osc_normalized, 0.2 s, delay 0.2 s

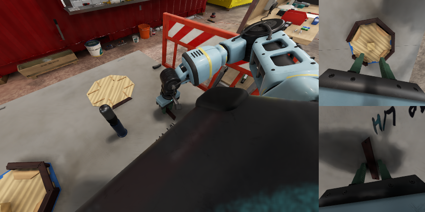R 401 -299 12, 0 0 -100, 7 100 0, 35. L 450 368 258, 0 0 -100, -96 29 0, 45. Base. Head -42 54. Camera 183 -48 499, 44 -39 -81, -66 -75 0

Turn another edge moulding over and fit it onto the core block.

[0.000, 0.000, 0.000, 0.000, 0.000, 0.000, 0.73, 0.000, 0.000, 0.000, 0.000, 0.000, 0.000, 0.19, 0.000, 0.000, 0.000, 0.000, 0.000]
